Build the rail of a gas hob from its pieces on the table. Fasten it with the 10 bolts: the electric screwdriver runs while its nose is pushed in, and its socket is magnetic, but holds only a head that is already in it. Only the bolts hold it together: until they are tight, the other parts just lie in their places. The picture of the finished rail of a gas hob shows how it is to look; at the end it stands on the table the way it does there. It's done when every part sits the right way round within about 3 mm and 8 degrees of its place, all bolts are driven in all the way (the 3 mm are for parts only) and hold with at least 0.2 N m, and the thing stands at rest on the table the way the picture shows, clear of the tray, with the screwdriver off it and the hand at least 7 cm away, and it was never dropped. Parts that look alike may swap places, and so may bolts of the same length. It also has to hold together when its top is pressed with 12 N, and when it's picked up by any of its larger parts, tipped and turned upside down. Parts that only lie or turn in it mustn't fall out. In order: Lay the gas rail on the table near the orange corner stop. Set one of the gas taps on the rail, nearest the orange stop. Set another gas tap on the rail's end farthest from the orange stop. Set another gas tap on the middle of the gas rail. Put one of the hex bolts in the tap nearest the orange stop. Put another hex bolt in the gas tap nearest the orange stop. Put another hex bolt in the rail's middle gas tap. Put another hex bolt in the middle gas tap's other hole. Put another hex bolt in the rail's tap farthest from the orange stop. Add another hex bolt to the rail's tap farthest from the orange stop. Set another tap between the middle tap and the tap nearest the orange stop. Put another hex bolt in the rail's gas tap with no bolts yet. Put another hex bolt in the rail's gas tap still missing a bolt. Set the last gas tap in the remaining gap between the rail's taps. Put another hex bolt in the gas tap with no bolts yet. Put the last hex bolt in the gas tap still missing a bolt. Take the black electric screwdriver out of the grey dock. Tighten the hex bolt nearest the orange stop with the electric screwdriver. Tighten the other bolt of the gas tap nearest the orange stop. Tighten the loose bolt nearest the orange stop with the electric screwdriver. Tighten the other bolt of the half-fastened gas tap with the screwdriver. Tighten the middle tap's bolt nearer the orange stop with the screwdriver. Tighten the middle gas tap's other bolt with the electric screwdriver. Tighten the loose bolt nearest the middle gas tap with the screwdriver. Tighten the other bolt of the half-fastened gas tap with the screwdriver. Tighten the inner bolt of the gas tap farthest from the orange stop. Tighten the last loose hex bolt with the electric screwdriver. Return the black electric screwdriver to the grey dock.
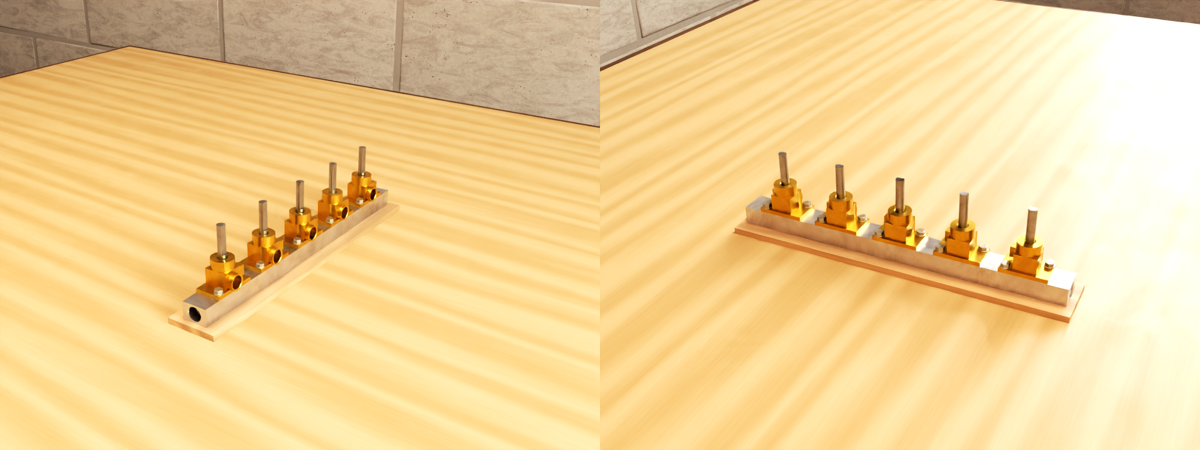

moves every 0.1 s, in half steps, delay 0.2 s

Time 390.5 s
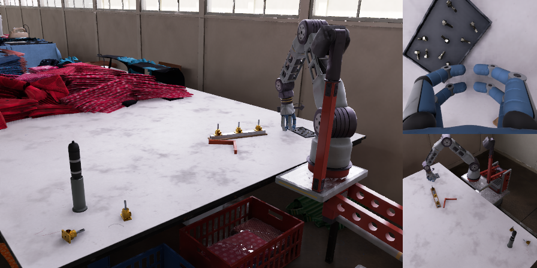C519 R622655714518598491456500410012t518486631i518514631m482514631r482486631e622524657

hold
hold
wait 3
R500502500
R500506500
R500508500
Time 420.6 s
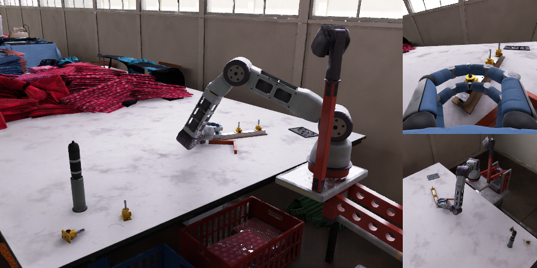C519 R522643682555506583583507445000t518493630i518507630m482509631r482490631e540561615

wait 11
R500500502
R500500502498500498500
hold
hold
hold
hold
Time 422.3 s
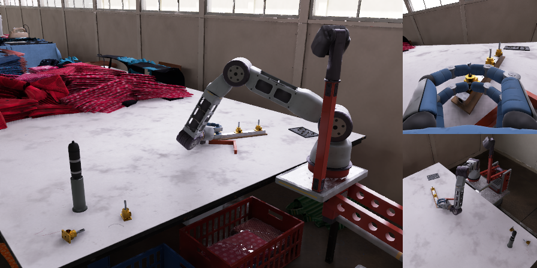C519 R522643682555507583583505445000t518493630i518507630m482509631r482490631e540561615

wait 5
R500504500
R500506500
R500506500
hold
hold
hold
hold
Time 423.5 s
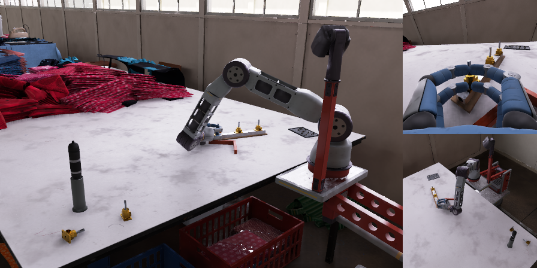C519 R522644682555507583583505445000t518493630i518507630m482509631r482490631e539562615

hold
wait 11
R498502500
R498504498
R498506498498500498500
hold
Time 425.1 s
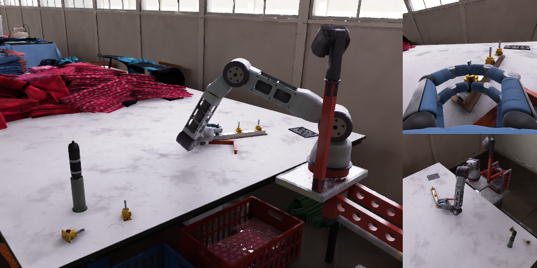C519 R522645682555507583583505445000t518493630i518507630m482509631r482490631e539562615

R500504500
R500504500t500499500i500501500m500498499
Rt500498500i500503500m500500499r500501499
Rt500496500i500504500m500502499r500499499
Ri500504501
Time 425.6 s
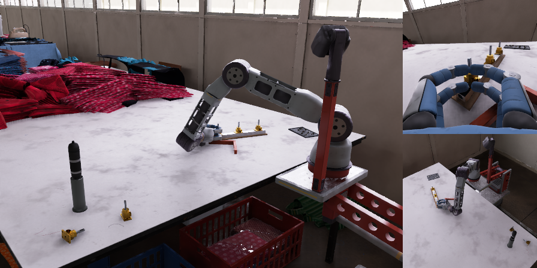C519 R522646682555507583583504445000t518492630i518507630m482509631r482490631e539563615

Rm500502500
Rr500499500
R500492500
R500482500
R500470500
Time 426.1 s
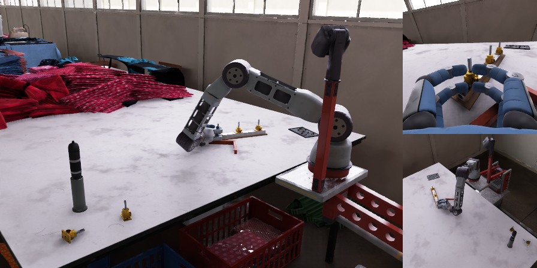C519 R522646682555507583583504445007t518488630i518511631m482511630r482489630e539563615

R500460500
R500452498
R500448500
R500452500
R500460500
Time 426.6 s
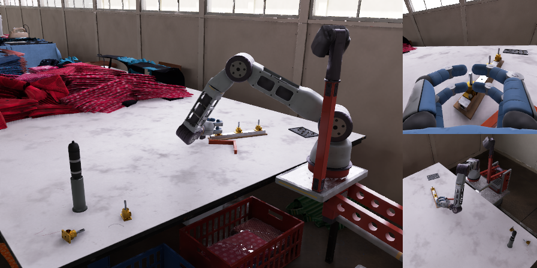C519 R522636682555507583583504445007t518488630i518511631m482512630r482489630e542556614

R498476500
hold
hold
hold
hold
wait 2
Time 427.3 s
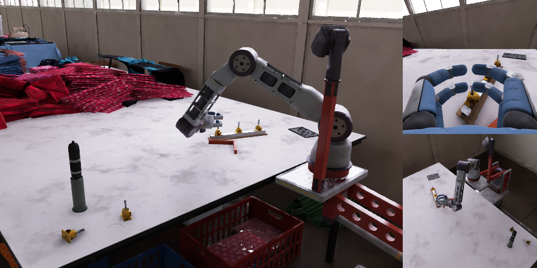C519 R522629682555507583583504445007t518488630i518511631m482512630r482488630e545550614

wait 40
Rt500499501i500501500m500501500r500499500
R512500504502502506500t500498501i500503500m500502500r500497500
R530500509504504516500
R550498517507506530500i500502500m500502500r500498500
R567500520505510542500
R579500524501518558500
R587502526498528572500
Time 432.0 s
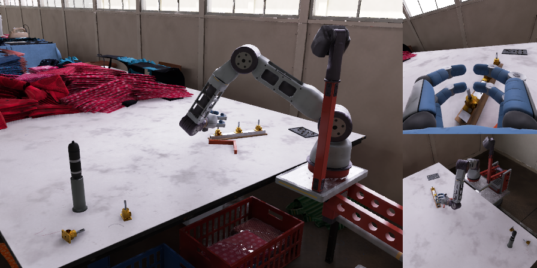C519 R528629684556511582581516443011t518487631i518514631m482513630r482486630e548547615

R587502528494536578500
R581504526492542578500
R575504522492550574500
R568506518490556570500
R562506516488562564500
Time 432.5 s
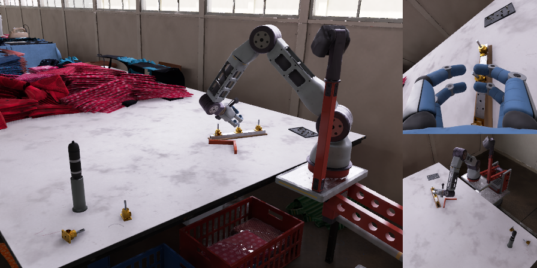C519 R550631691557549566539555426012t518487631i518514631m482514631r482486630e568527622

R560504517487566558500
R556504517487570552500
R554502515485576546500
R550500515485580538500
R550500515487582530500
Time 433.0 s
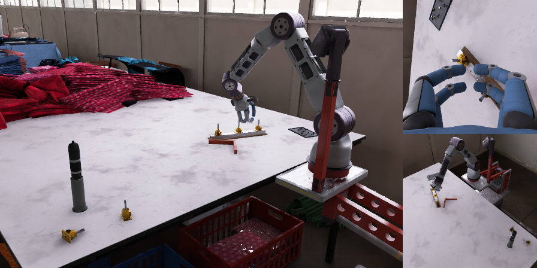C519 R567633694545584529460548422012t518487631i518514631m482514631r482486630e590516629

R548500517487584522500
R548500519486586516500
R547500521488588510500
R547498523492588502500
R549498527496588496500
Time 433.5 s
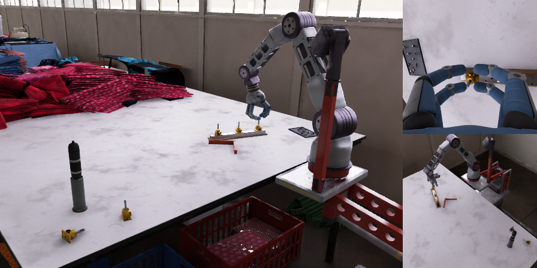C519 R580634697527596489406523473012t518487631i518514631m482514631r482486630e602516639

R551500527500588490500
R551500529506588486500
R551502531510586482500
R555502533516586482500
R557504535518584482500
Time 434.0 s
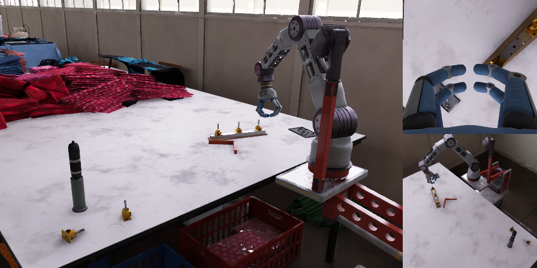C519 R593633703513595472418526551012t518487631i518514631m482514631r482486630e611519648

R561502535520584482500
R561504537520586484500
R567500540522586487500
R571502542522586489500
R577502542520588492500
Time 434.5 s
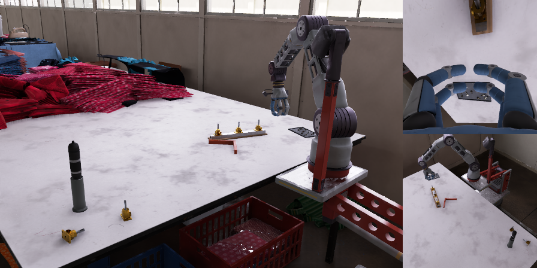C519 R609634713508597479484522596012t518487631i518514631m482514631r482486630e620519650

R579506542520588496500
R573528536520584498500
R561556529518582500500
R540570519516570502500
R520566510514554504500
